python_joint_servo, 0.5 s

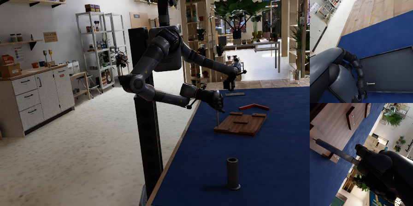R joints -43 40 -36 126 -79 -60 22, 316 -293 150, 41 -86 -30, 88 46 -10, 0, tips 68 95 79, 23 31 74, 6 27 63, -12 25 61. L joints 25 54 -45 73 40 -92 135, 501 513 35, -1 -8 -100, 43 -90 7, 0, tips 17 -37 107, 25 -56 109, 6 -44 75, -13 -40 67. Torso joints 726. Base. Camera 112 -1692 576, -10 96 -25, 99 7 -11
right.servo_j([-0.751, 0.699, -0.634, 2.193, -1.373, -1.053, 0.387])
right.gripper.move(0.000)
right.move_thumb(0.068, 0.095, 0.079)
right.move_index(0.023, 0.031, 0.074)
right.move_middle(0.006, 0.027, 0.063)
right.move_ring(-0.012, 0.025, 0.061)
left.servo_j([0.440, 0.950, -0.781, 1.277, 0.703, -1.609, 2.359])
left.gripper.move(0.000)
left.move_thumb(0.017, -0.037, 0.107)
left.move_index(0.025, -0.056, 0.109)
left.move_middle(0.006, -0.044, 0.075)
left.move_ring(-0.013, -0.040, 0.067)
torso.move(0.726)
base.move(0.000, 0.000, 0.000)

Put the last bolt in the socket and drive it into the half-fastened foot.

right.servo_j([-0.749, 0.698, -0.633, 2.188, -1.370, -1.049, 0.391])
right.move_thumb(0.067, 0.095, 0.079)
right.move_index(0.023, 0.031, 0.068)
right.move_middle(0.006, 0.031, 0.060)
right.move_ring(-0.012, 0.028, 0.055)
left.servo_j([0.441, 0.950, -0.781, 1.276, 0.703, -1.609, 2.359])
left.move_thumb(0.017, -0.036, 0.107)
left.move_index(0.025, -0.057, 0.109)
